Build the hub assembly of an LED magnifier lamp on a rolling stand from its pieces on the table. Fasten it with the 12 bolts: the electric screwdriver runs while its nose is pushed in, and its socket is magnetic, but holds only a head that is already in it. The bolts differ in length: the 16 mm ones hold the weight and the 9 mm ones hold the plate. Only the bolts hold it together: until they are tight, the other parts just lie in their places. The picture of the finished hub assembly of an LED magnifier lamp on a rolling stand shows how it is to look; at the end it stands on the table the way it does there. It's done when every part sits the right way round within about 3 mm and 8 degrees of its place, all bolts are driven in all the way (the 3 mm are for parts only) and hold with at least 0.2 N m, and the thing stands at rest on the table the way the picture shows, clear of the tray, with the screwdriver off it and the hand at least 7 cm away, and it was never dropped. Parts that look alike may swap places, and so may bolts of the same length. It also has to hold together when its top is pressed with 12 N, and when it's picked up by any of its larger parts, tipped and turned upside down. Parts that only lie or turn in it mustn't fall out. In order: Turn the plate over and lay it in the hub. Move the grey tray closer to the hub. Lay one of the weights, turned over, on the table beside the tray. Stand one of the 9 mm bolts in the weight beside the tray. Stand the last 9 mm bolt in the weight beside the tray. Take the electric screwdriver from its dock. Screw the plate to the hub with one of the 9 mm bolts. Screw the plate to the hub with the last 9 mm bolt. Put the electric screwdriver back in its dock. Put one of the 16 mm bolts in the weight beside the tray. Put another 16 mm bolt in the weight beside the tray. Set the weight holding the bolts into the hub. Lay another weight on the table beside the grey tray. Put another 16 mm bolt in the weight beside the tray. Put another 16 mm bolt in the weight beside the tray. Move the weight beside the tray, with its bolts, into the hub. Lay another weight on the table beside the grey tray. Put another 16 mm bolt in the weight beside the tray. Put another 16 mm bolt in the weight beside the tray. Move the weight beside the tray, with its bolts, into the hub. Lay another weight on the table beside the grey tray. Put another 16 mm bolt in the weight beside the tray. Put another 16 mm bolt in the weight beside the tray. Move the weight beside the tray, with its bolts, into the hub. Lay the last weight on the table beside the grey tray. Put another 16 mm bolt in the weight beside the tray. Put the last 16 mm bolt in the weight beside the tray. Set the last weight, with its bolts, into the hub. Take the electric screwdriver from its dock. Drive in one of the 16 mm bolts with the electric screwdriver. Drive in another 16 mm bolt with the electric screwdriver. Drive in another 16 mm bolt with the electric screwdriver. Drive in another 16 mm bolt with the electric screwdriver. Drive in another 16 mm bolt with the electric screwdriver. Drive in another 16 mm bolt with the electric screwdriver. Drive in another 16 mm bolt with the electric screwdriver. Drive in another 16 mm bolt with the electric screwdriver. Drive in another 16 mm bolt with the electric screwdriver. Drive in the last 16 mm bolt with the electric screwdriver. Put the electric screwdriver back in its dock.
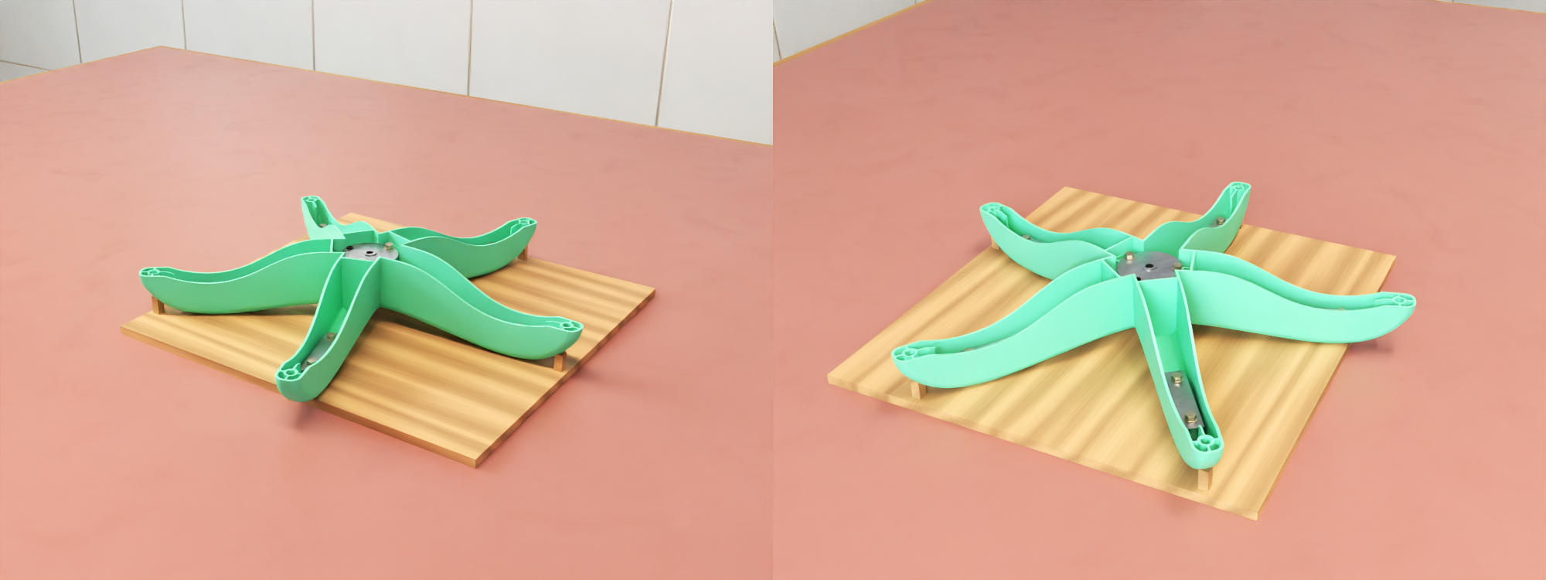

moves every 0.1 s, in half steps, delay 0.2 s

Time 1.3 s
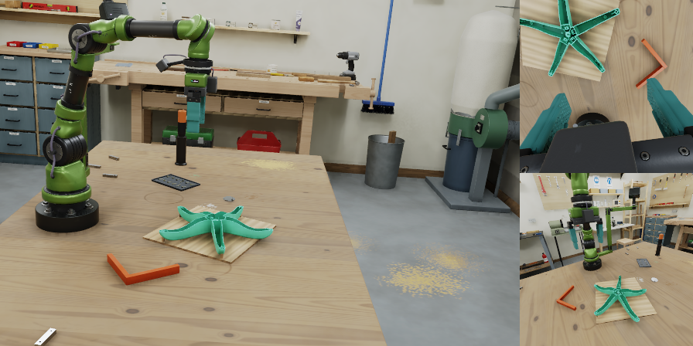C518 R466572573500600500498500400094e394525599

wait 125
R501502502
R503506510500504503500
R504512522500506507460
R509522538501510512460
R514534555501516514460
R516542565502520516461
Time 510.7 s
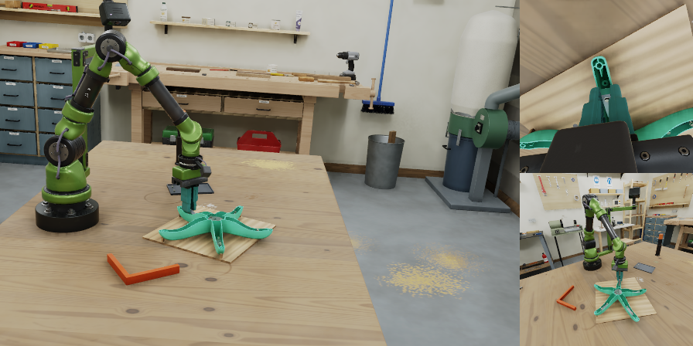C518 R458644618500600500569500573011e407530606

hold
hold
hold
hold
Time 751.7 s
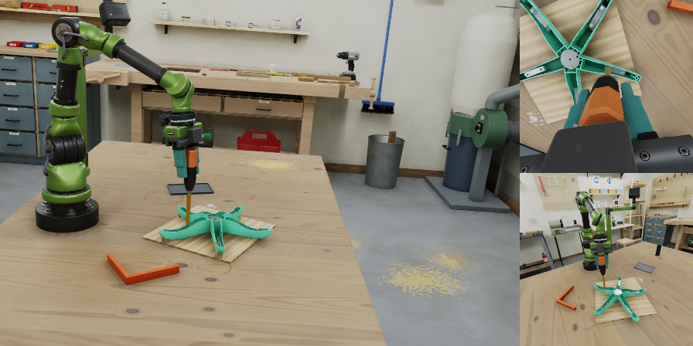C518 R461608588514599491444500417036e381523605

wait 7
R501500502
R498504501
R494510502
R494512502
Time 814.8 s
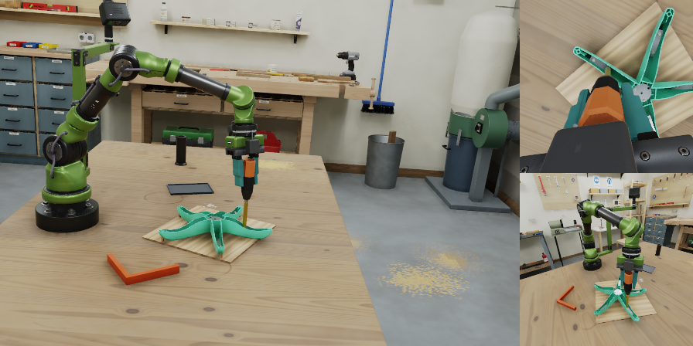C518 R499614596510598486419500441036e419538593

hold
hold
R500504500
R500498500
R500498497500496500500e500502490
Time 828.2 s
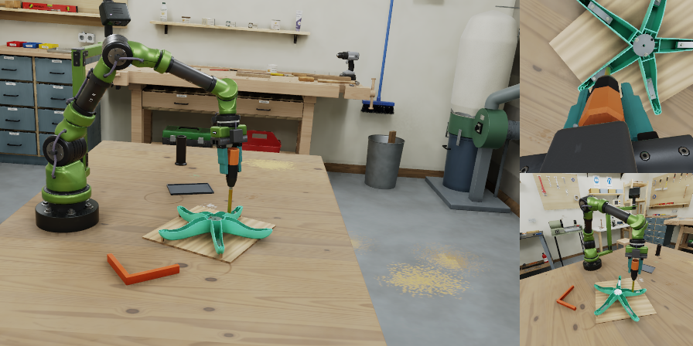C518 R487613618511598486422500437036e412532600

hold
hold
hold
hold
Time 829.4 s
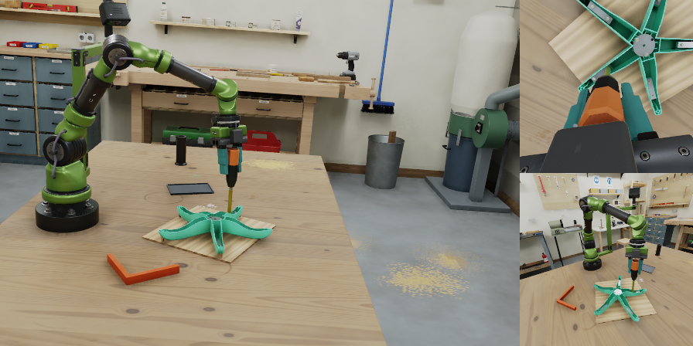C518 R487614618511598486422500437036e412532600

R500508500
hold
hold
R499508498
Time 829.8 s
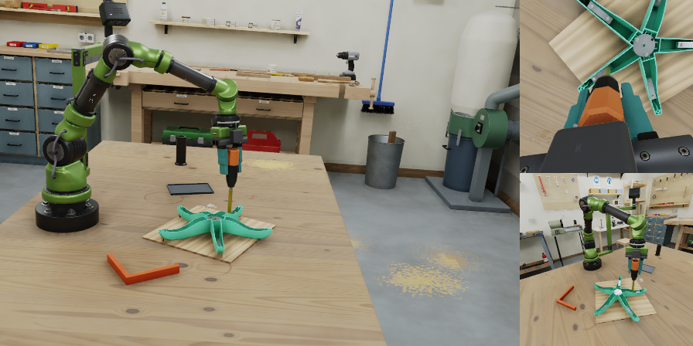C518 R487614618511598486422500437036e412533600

hold
hold
R500508500
hold
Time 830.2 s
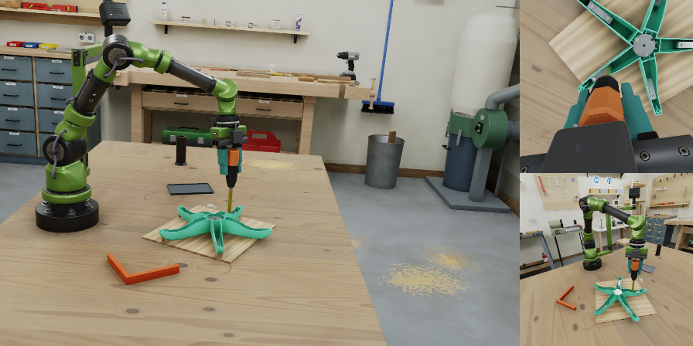C518 R487614618511598486422500437036e412532600

hold
R499510498
hold
hold
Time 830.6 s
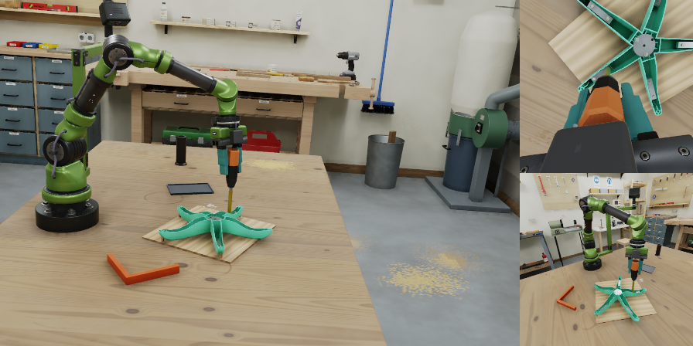C518 R487614618511598486422500437036e412533600

hold
hold
hold
hold
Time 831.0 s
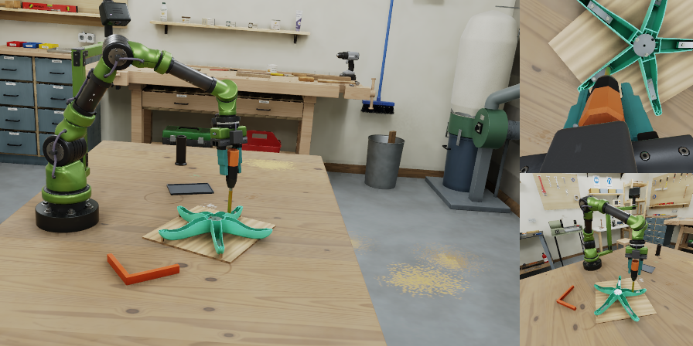C518 R487614618511598486422500437036e412533600

hold
hold
hold
hold
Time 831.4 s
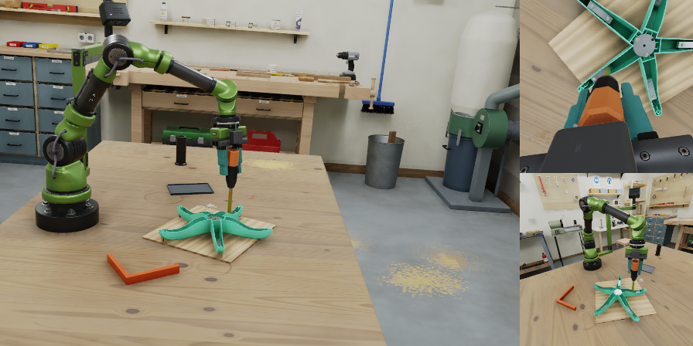C518 R487614618511598486422500437036e412533600

hold
R500510500
hold
hold
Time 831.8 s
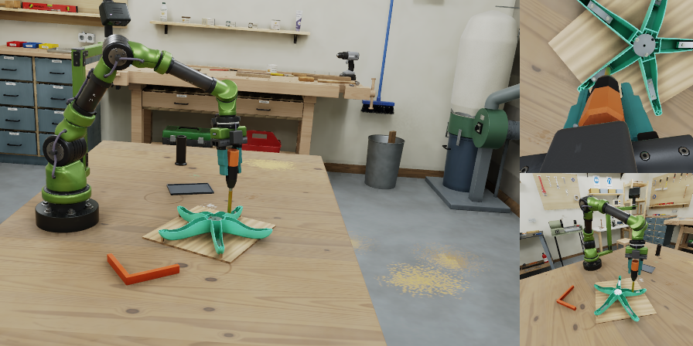C518 R487614618511598486422500437036e412533600

hold
hold
hold
hold
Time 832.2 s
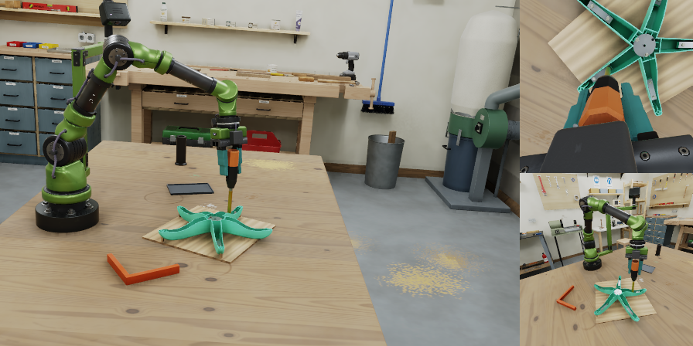C518 R487615618511598486422500437036e412533600

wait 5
R500504497
R500498497
R500498497500496500500
R499500498500492500500
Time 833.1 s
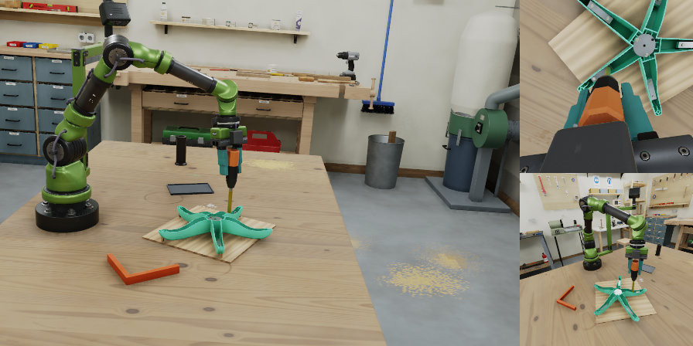C518 R487614618511598486422500437036e412533600

R499498498
R500494500500496500500
R500488500
R500482500
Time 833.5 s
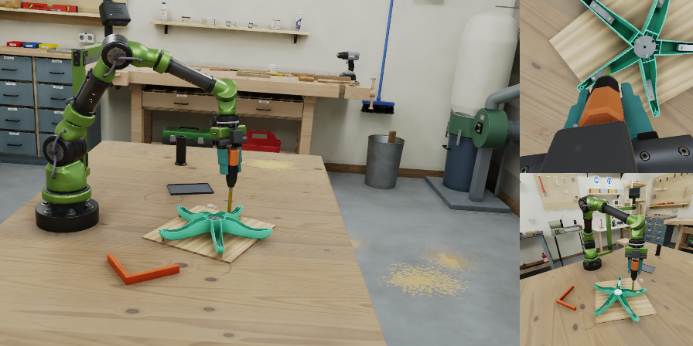C518 R487614617511599487425500434036e411532599

hold
hold
R500498500
hold
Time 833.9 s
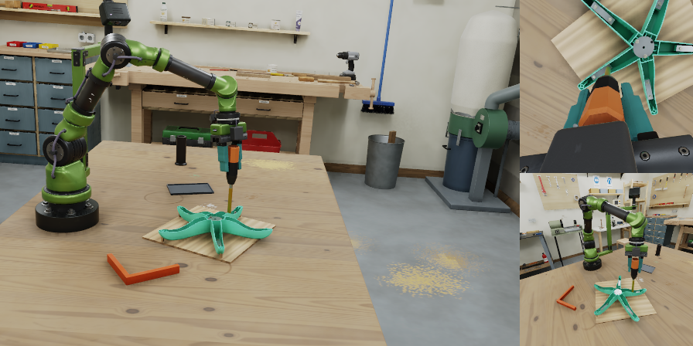C518 R487611617511599487425500434036e411532600

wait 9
R501494502
R502488503
R508484511
R514484519
R515486524
R516488525499500498500
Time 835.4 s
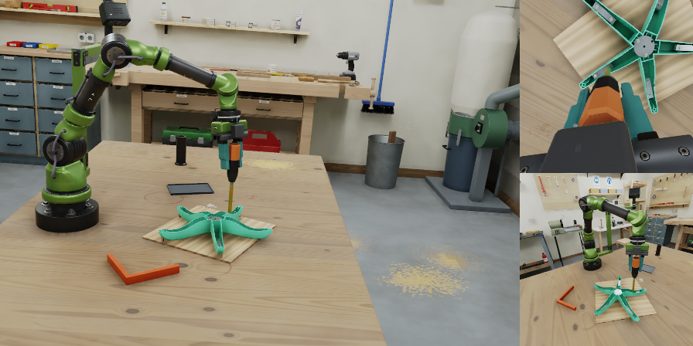C518 R488609619511599487425500434036e411532600

R513494520
R510498513
R505498506
hold
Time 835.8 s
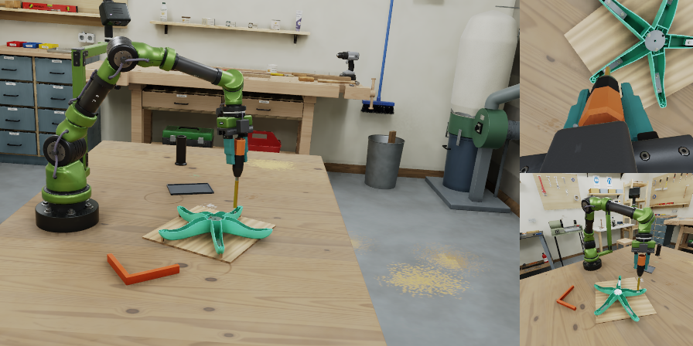C518 R491607624512598487425500434036e414534602

hold
hold
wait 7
R498502501
R498508504
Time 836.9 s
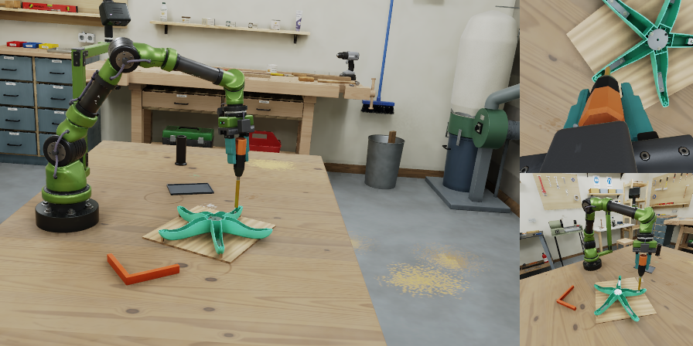C518 R492607624512598487425500434036e415534602

R496512505
R496512505
R498508504
R498504501
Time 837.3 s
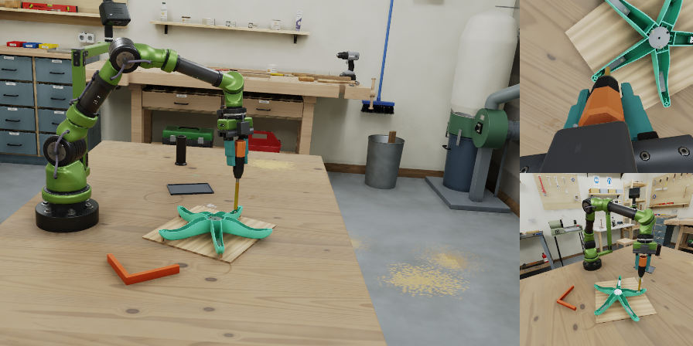C518 R491610625512598487425500434036e415534603

R500502500
R500502500
R500504500
R500506500
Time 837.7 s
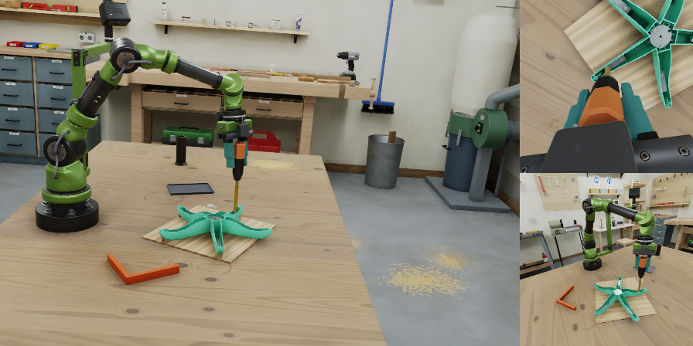C518 R491611626512598487425500434036e416535603

R500506500
R500510500
R497512500
R497508500
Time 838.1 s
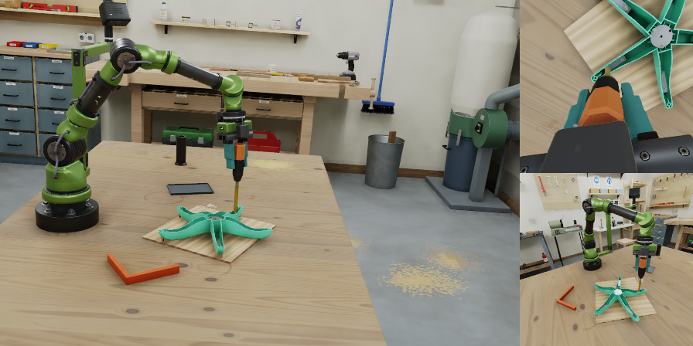C518 R491612626512598487425500434036e416535603

R497508500
R498510501
R498510501
R498510501
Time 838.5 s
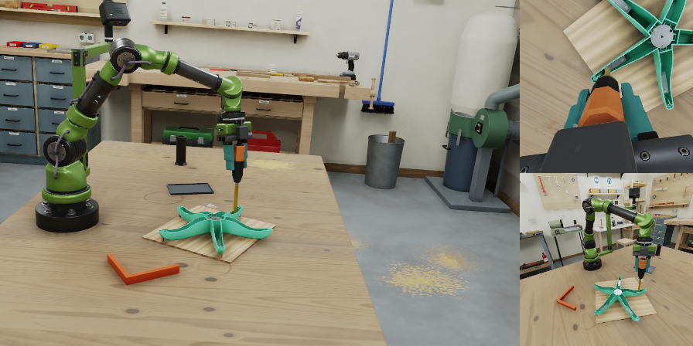C518 R491613626512598486425500434036e416535603

hold
hold
hold
hold
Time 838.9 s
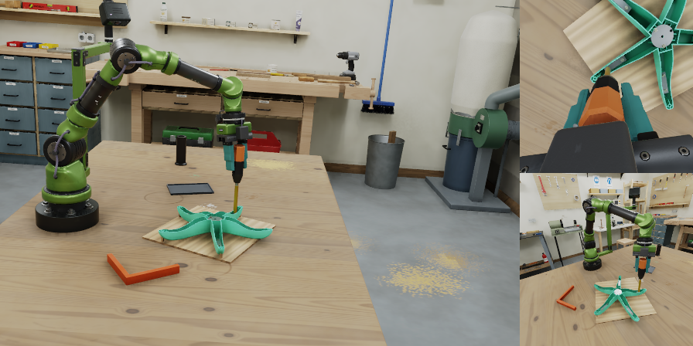C518 R491613626512598486425500434036e416535603

hold
hold
R498510501
hold
